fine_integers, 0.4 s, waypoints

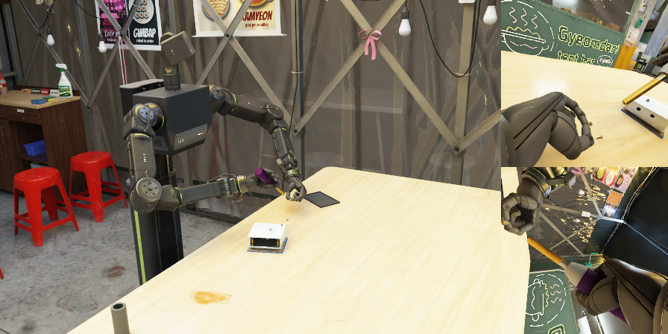R 523 -6 182, 94 15 -30, 10 73 68, 0, tips 13 38 101, 18 41 104, 5 37 101, -10 40 102, -23 39 90. L 487 141 58, 0 -80 -60, -100 1 0, 0, tips 15 -34 90, 17 -44 91, 6 -37 54, -8 -36 48, -18 -34 44. Base. Camera 1445 -1531 837, -54 78 -31, 83 55 -5
52268,-619,18214,5948,18343,6461,0,1302,3755,10129,1792,4100,10375,463,3745,10070,-1048,3977,10210,-2266,3852,8997,48675,14051,5796,16564,-16698,8332,0,1546,-3388,9015,1684,-4422,9118,552,-3750,5411,-839,-3579,4811,-1801,-3447,4398,0,0,0

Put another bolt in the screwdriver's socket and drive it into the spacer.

52102,2649,16495,3837,17247,7695,46,1703,6229,8739,1493,1712,8778,409,3547,9967,-1049,3973,10211,-2397,3678,8953,48666,14042,5821,16561,-16697,8335,39,1556,-3678,8884,1718,-4038,8841,553,-3752,5404,-881,-3521,4860,-1772,-3448,4395,2,-2,0
